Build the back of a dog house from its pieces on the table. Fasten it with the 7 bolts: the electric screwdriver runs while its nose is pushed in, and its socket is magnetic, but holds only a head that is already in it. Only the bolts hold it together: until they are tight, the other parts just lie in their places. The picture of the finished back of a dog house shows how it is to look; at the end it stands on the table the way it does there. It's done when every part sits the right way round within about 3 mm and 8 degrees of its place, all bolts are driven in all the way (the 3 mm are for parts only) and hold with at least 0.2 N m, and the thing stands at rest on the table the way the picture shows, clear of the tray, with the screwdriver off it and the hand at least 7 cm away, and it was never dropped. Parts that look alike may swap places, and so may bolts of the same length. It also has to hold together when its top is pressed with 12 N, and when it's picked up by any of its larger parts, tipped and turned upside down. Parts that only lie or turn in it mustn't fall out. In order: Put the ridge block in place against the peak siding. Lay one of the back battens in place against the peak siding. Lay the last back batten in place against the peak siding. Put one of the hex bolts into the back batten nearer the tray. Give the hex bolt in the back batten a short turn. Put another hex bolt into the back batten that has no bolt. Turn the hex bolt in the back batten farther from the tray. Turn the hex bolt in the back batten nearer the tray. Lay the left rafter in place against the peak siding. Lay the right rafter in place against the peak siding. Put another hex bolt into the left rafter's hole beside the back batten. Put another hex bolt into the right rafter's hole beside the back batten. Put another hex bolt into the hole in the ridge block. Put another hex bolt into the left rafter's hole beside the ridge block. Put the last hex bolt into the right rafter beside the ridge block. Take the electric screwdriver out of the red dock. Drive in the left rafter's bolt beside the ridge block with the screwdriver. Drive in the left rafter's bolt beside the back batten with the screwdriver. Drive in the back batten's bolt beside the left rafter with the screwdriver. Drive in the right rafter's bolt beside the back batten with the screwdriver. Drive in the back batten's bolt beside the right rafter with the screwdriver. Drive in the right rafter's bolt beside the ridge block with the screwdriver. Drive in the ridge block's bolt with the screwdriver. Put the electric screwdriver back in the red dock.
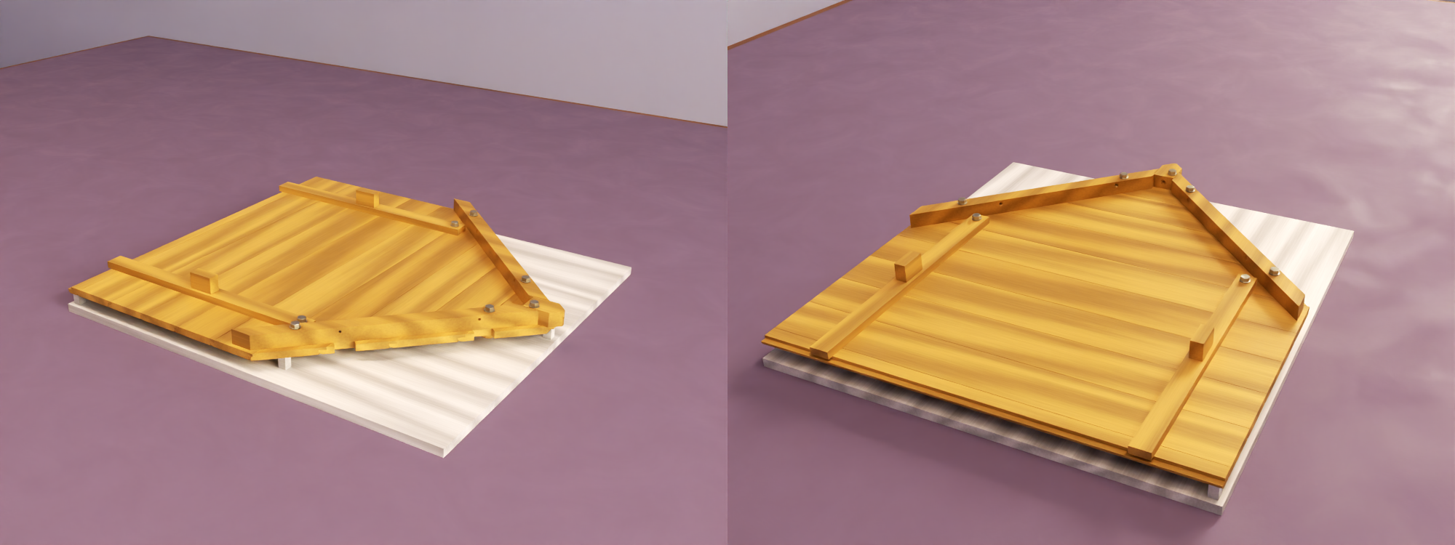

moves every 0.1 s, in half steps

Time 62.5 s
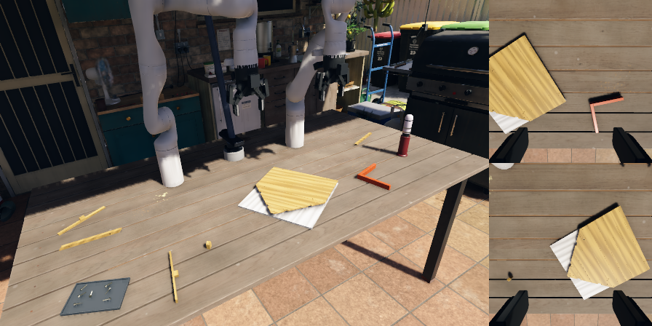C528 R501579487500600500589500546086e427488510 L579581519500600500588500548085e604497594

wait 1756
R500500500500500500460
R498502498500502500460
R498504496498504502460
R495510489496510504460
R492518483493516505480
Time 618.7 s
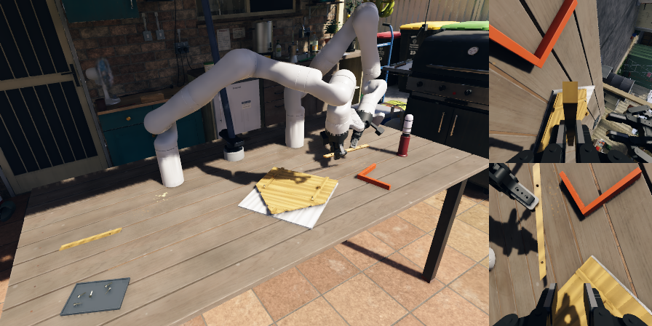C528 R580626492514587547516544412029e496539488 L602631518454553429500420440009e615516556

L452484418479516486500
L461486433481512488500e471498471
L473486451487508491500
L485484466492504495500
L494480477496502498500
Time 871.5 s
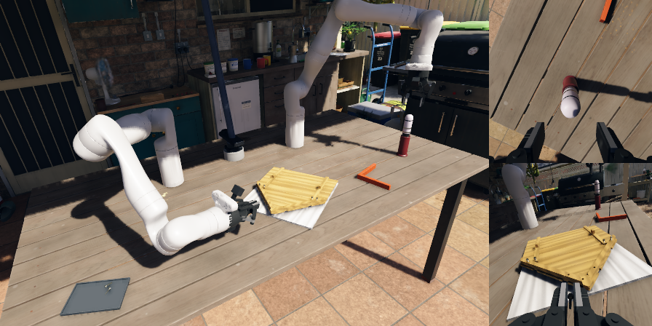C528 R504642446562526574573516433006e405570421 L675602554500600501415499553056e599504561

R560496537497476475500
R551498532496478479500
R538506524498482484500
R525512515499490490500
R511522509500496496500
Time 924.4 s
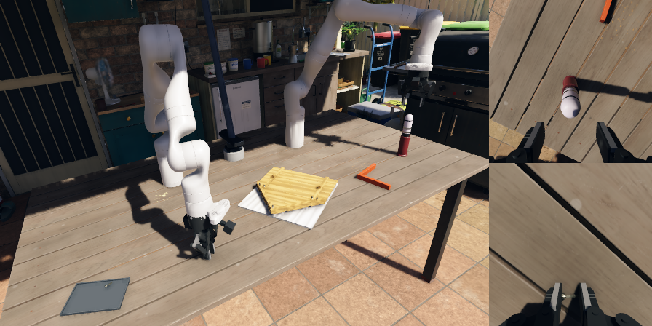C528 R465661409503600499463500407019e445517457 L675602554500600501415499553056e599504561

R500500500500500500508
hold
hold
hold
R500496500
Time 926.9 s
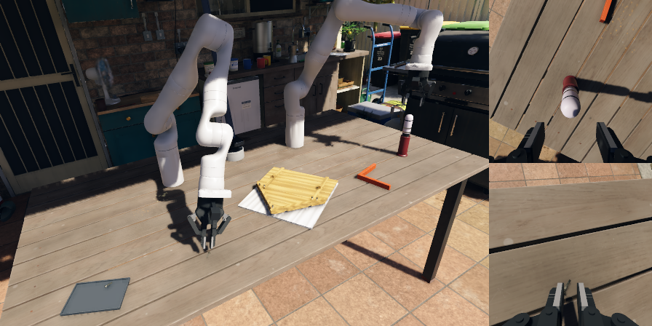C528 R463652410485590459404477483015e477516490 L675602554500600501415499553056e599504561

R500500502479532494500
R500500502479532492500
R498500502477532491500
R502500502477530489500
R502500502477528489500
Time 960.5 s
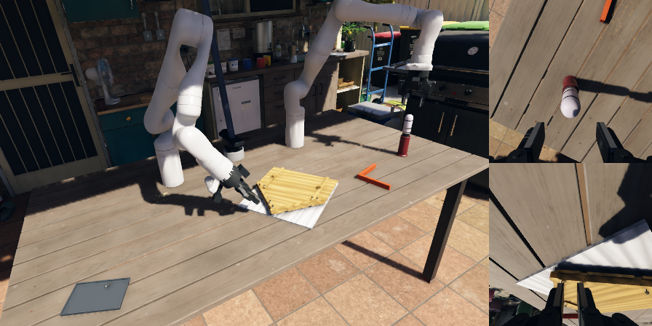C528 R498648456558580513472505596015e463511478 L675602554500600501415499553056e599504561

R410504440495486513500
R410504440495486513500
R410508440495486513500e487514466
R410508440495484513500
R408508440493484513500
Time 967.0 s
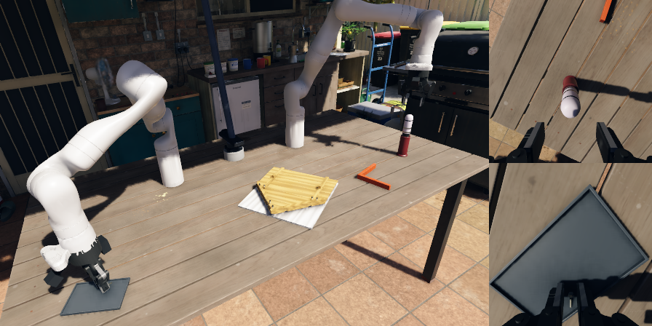C528 R393660384503600504423500563015e434539435 L675602554500600501415499553056e599504561

hold
hold
R500500500500500500493
hold
hold
R500500498500500500497
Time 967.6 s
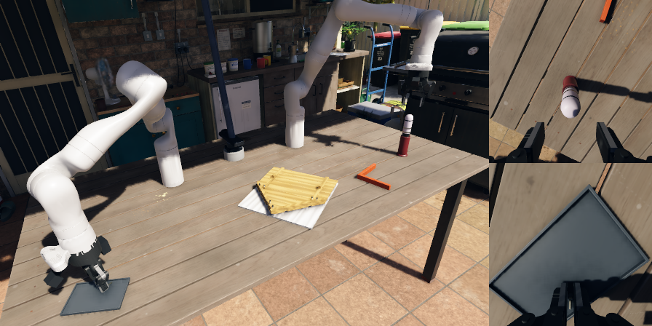C528 R393660384503600504423500563007e434539435 L675602554500600501415499553056e599504561

hold
R500500500
R500500502500500500497
hold
hold
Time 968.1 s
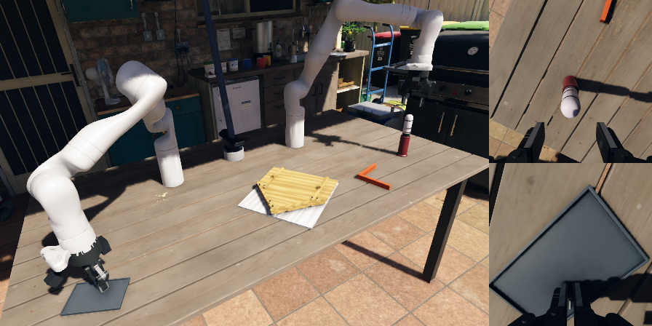C528 R393660384503600504423500563006e434539435 L675602554500600501415499553056e599504561

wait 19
R500498500
R500494500
R500484498
R500470498
R504466500500498500500
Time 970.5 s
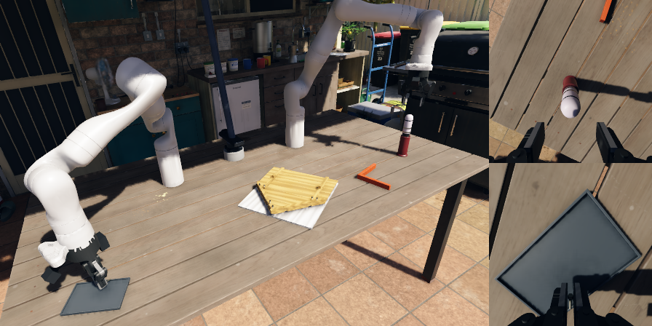C528 R393655384503600504423500563006e434537436 L675602554500600501415499553056e599504561

R511472507502492498500
R521484512506486497500
R530492517507478493500
R540498522509472491500
R544500525511468489500
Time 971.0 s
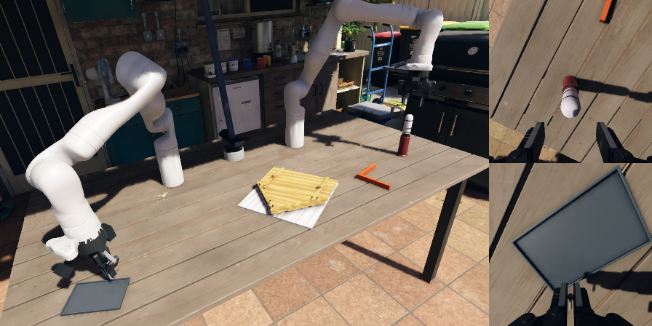C528 R399652388506599510414501551006e434534438 L675602554500600501415499553056e599504561

R550498525509466489500e506500501
R548496525509466487500
R550496525510466485500
R547496527508466485500
R549498527508466485500
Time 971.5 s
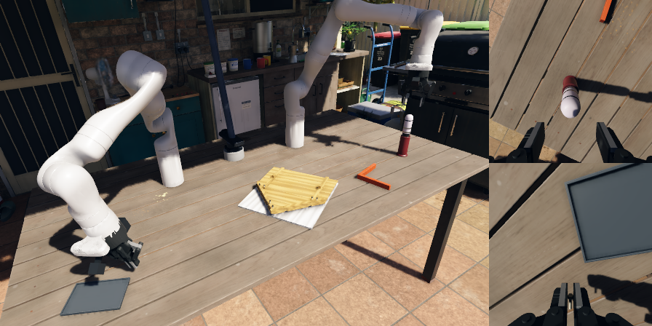C528 R414652395514597522402510518006e434533439 L675602554500600501415499553056e599504561

R550496525508466485500
R549496527508466483500
R547496527506468483500
R548496525506468481500e502504498
R550496525506468481500
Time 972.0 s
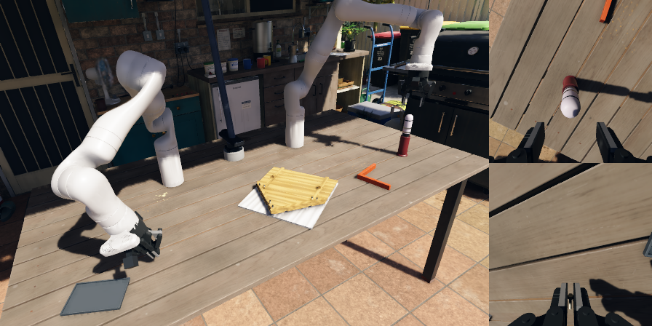C528 R428651402521592533404526488006e434533439 L675602554500600501415499553056e599504561

R549500527506468481500
R548498525504468478500
R548498525504470478500
R547496527504470478500
R550496525505470476500
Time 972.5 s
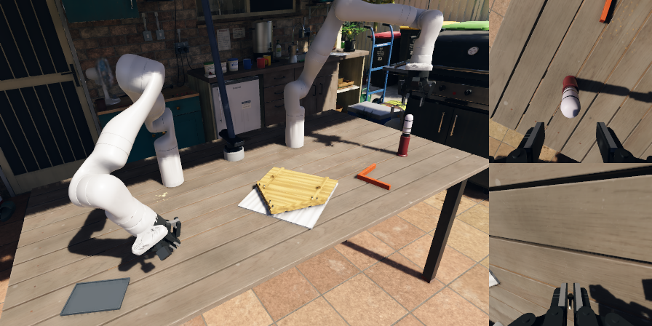C528 R442650409527586544419544462006e434534438 L675602554500600501415499553056e599504561

R548498525503470476500
R548498525503472476500
R549496527503472474500
R547496527503472474500
R548496525501474474500
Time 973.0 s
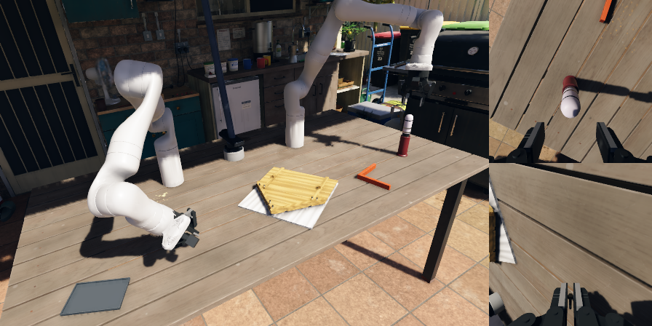C528 R456649416532578553444561444006e433536437 L675602554500600501415499553056e599504561

R548498525501474472500e503512492
R547498527501474472500
R549498527501474472500
R550494525499476470500
R548496525499476470500
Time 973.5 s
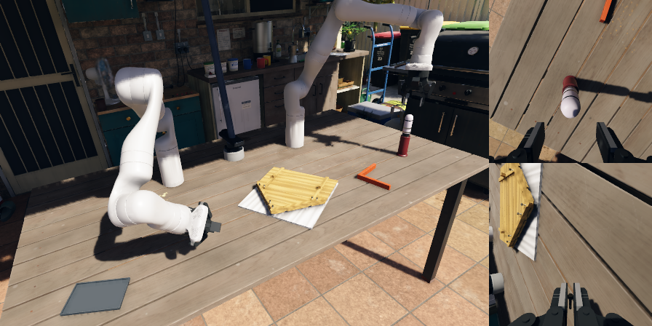C528 R470648423538569562477572434006e433540434 L675602554500600501415499553056e599504561

R548498525499478470500
R550496525499478470500
R548494525499478470500
R550496525497478468500
R548496525497480468500
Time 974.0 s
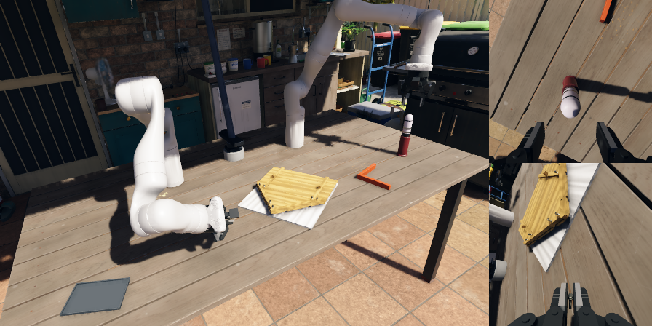C528 R483647431543558569512572432006e433545432 L675602554500600501415499553056e599504561

R548496525497482468500
R550496525497482468500e509524491
R550496525497482468500
R549496527498484466500
R548498525496484465500
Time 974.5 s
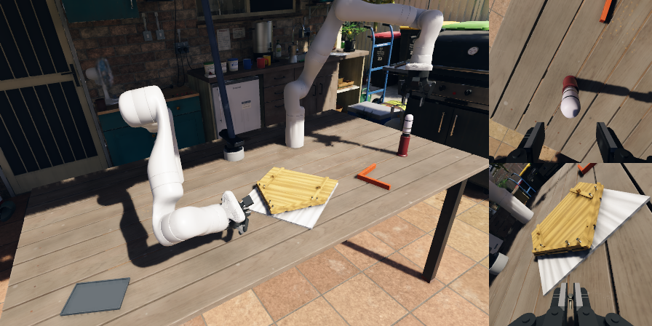C528 R497645438547546575545561435006e434552429 L675602554500600501415499553056e599504561

R548496523496486465500
R550496525496486465500
R548498525496486465500
R548496525496488465500
R548496525496488465500
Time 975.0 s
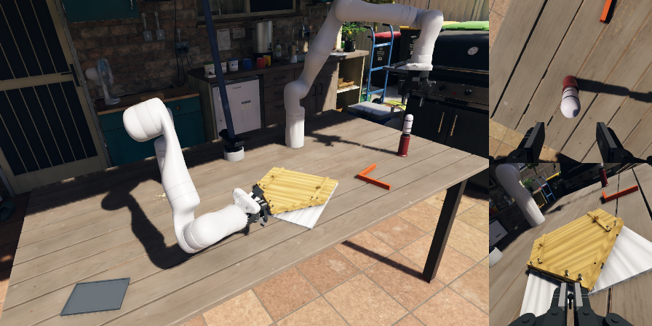C528 R510643445549534580570540440006e436560426 L675602554500600501415499553056e599504561

R548496525496490463500
R550496525496490463500
R548496523496492463500e519534496
R546494525496492465500
R538498522495494469500
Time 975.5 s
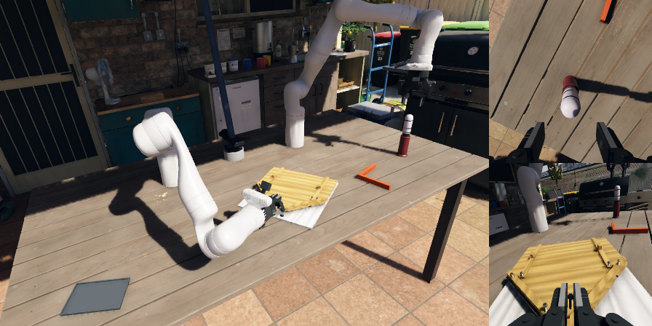C528 R522641452551521583583511446006e440570425 L675602554500600501415499553056e599504561

R531504515497496475500
R521512512498498484500
R511518507499500492500
R504520500
R500520500
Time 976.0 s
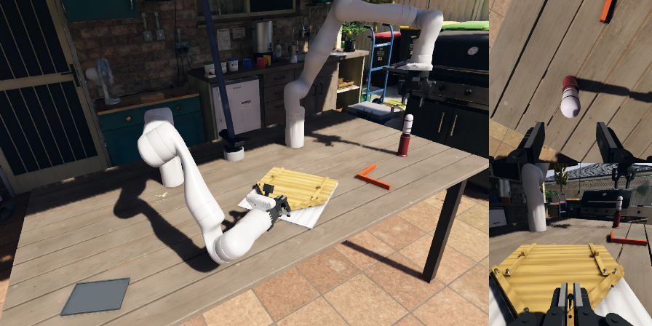C528 R526645454552517584585502447006e442577424 L675602554500600501415499553056e599504561

R500516500
R500508498
hold
R500502500
hold
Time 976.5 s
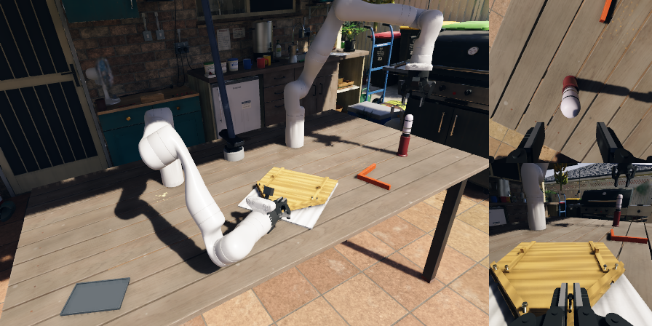C528 R526647454552517584585502447006e442579424 L675602554500600501415499553056e599504561

hold
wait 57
R500504500498500498500
R500506500
R498506502
R500506500
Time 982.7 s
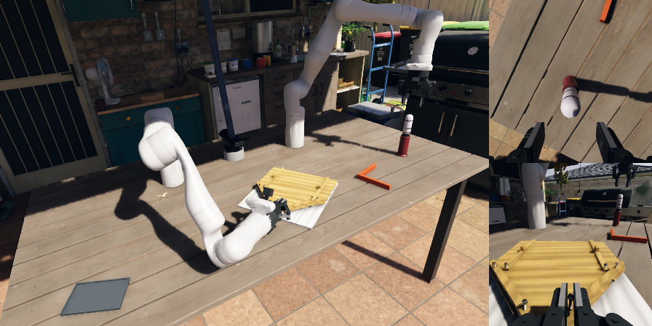C528 R526648454552517584585500447006e442579423 L675602554500600501415499553056e599504561

R500506500
R500506500
R500504500
R500506500
R500506500
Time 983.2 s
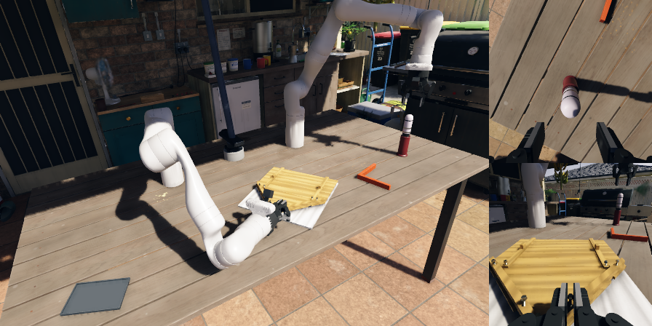C528 R526649454552517584585501447006e442580423 L675602554500600501415499553056e599504561

hold
hold
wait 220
R500500500500500500508
hold
hold
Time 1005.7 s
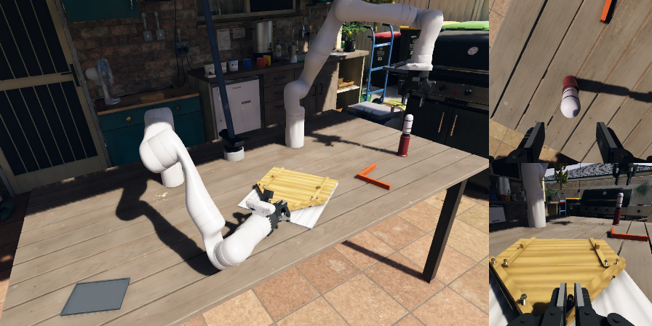C528 R526650454552517584585501447016e442581423 L675602554500600501415499553056e599504561

hold
hold
R500494500
R500486500 L500506500
R498472500 L498518500
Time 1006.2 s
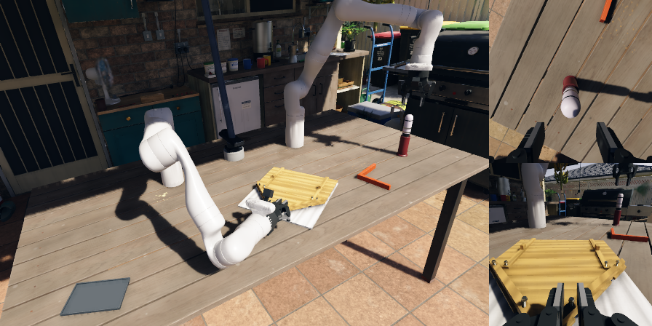C528 R526648454552517584585501447014e442580423 L675602554500600501415500553056e599504561

R494466499498500502500 L498534500
R486470497495504508500 L498546500
R475474493493508511500 L500554500
R457474487490510517500 L500556500
R445470484485514525500 L500554500e512514483
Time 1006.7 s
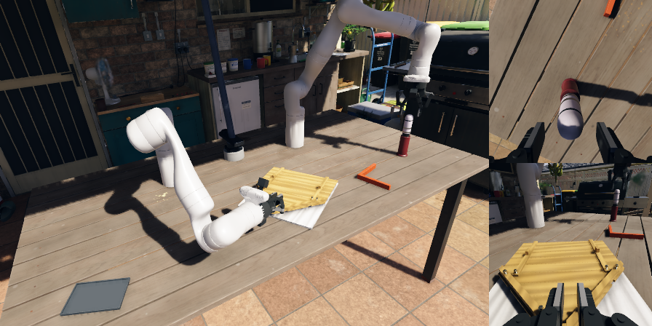C528 R520641453554526580582505443014e436564425 L675615554499600501415499553056e602506559

R438466481481516528500 L500546500
R434466481481516530500 L500538500
R432466481481516530500 L500526500
R431466483481516530500 L498520500
R429466482481518530500e484392577 L498510500
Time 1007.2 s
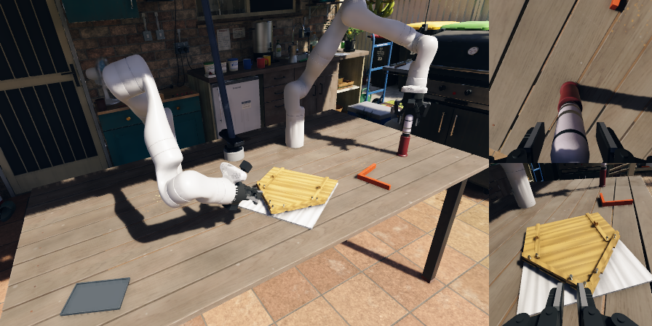C528 R503632448555553564569514429014e426532438 L675624554500600501415499553056e604509556

R429466482481518530500
R432466481479516530500 L502500500
R432464481481516530500
R432464481481516530500
R430466480481516530500
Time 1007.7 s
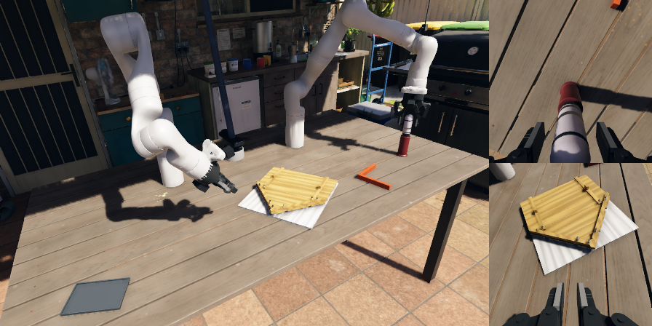C528 R484624442546577543551516416014e423508461 L675625554500600501415499553056e604509556

R432464481481516530500
R432464481481516530500
R431464483481516530500
R430466480480516532500
R431464483480516532500
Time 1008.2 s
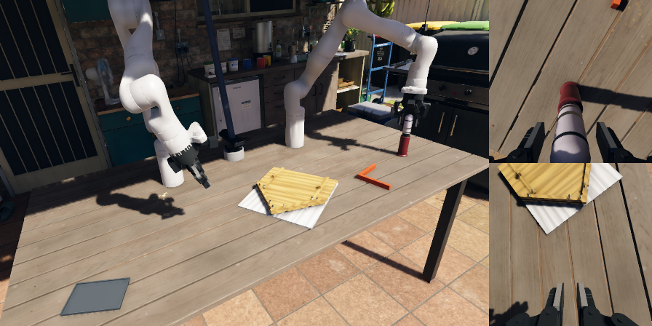C528 R465615437528593522533512406014e422495482 L675625554500600501415499553056e604509556

R433464483481516530500
R433464483481516530500
R435468485483516528500
R447474486485514525500
R461480490490510519500
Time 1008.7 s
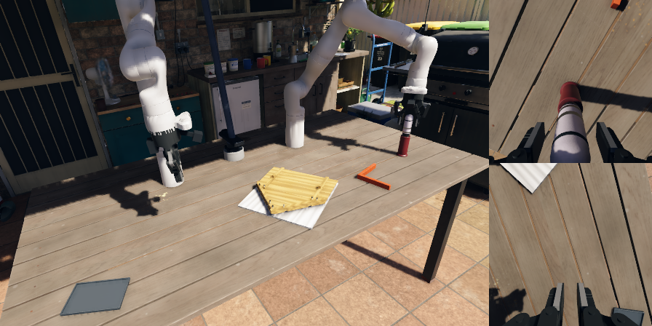C528 R448607432508600504517503402014e421490498 L675625554500600501415499553056e604509556

R479488494493504513500
R488494495
R498500500500500504500
hold
hold
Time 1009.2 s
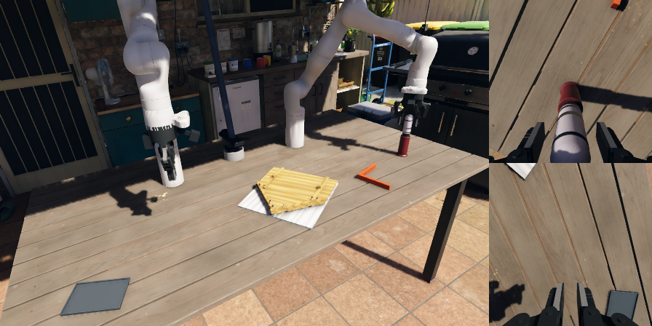C528 R444604431500600500514500401014e421490500 L675625554500600501415499553056e604509556

hold
R500500500
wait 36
L500500500500500500460
L500500500500500500460
L500500500500500500460
L500500500500500500460
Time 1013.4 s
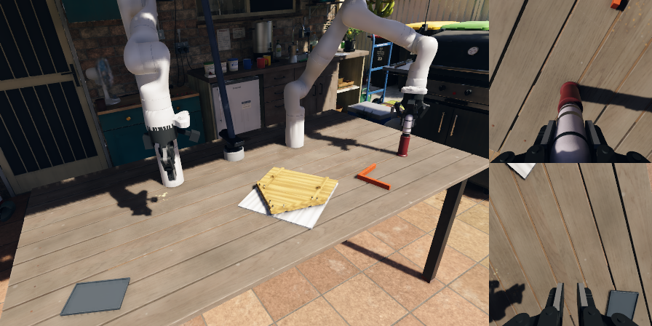C528 R444604431500600500514500401014e421490500 L675625554500600501415499553033e604509556

L500500500500500500467
hold
L498496500
L498490500
L498470500
L500446500
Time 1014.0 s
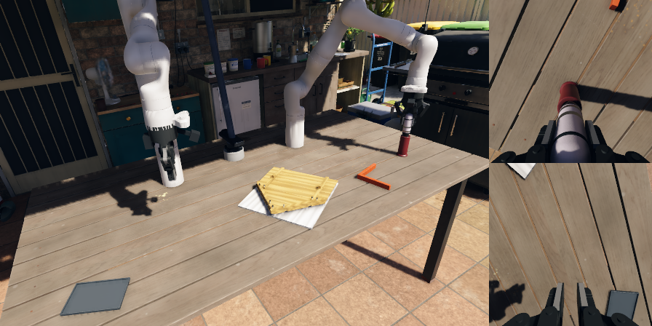C528 R444604431500600500514500401014e421490500 L675622554500600501415499553032e603508557

L502428498
L500424500e479484512
L500424500
L500424500
L496432498
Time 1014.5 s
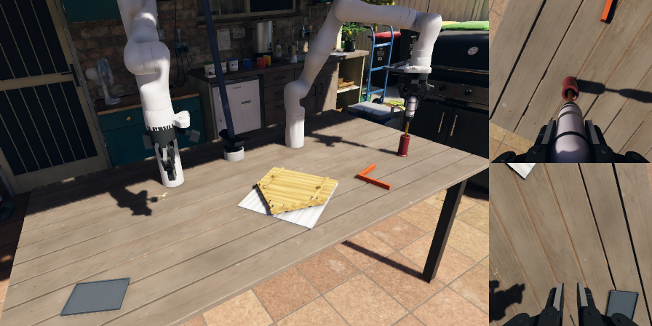C528 R444604431499600500514500401014e421490500 L675603554500600501415500553032e598503561

L492442497500502500500
L479460488500506500500
L460482476500512500500
L440498463500518500500
L422504454500522500500e441478506
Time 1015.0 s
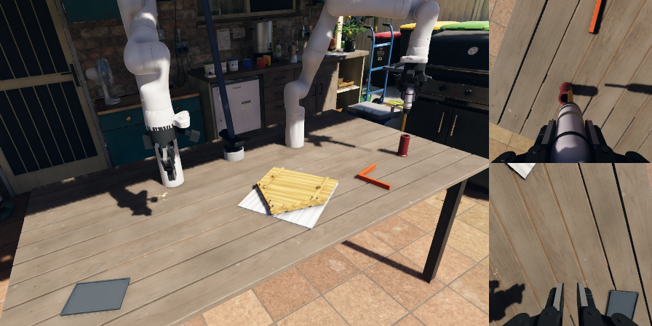C528 R444604431500600500514500401014e421490500 L667594549500600500420500560032e590499564

L411506450500524500500
L407508448500524500500
L407506448500526500500
L407504448502526502500
L407504448500526502500
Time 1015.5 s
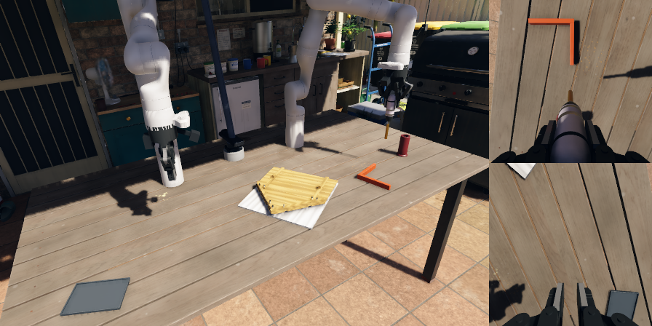C528 R444604431499600500514500401014e421490500 L642596535500600501436500577032e574493569

L409504446500526500500e458490516
L409506448500526500500
L407506448500526502500
L407504448500526502500
L407504448500526502500
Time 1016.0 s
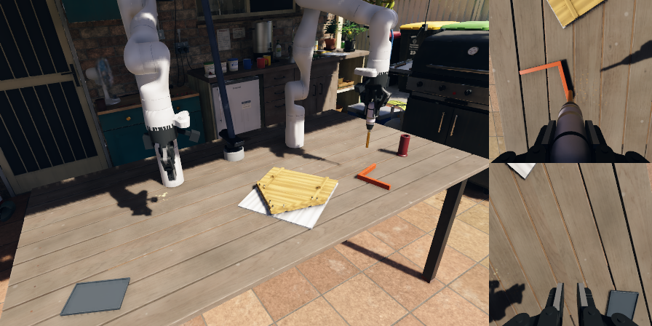C528 R444604431499600500514500401014e421490500 L617598521500600501456499590032e565491573

L409506448500526500500
L407508448500526500500
L407506448500526500500e475502489
L409506448500526502500
L409506448500526502500
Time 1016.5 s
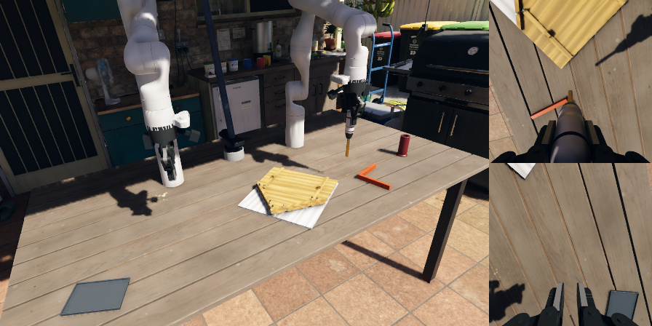C528 R444604431499600500514500401014e421490500 L593600506500600501480499598032e559491571

L407506448500526500500
L407504446498526500500
L407508446498526500500
L409506446498526502500e471514467
L407508450500526502500
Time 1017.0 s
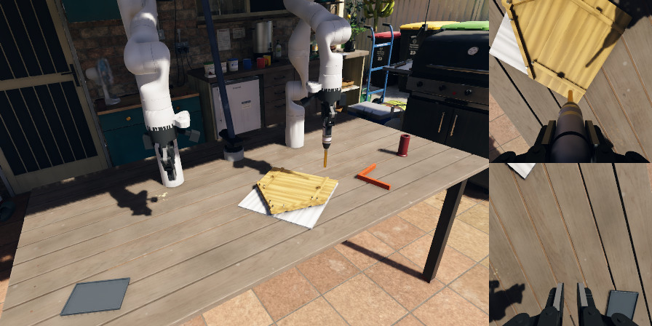C528 R444604431499600500514500401014e421490500 L567603492500600500504500600032e553494564

L409506450500526500500
L407508448500526500500
L407506446500526500500
L407506448500526500500
L407508448498526502500
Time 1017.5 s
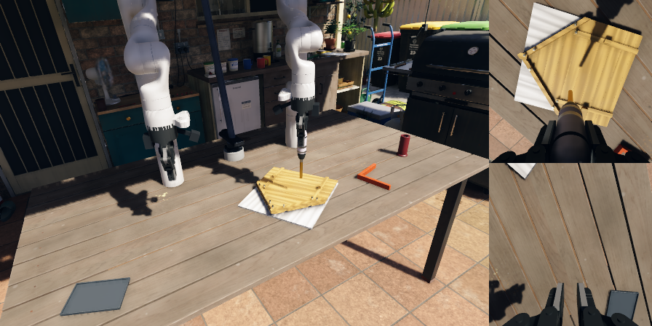C528 R444604431499600500514500401014e421490500 L542604477500600501528499596032e545500552

L411508448500526502500e461534454
L413506448500526500500
L415506453500524500500
L428506460498520500500
L449508470498514502500
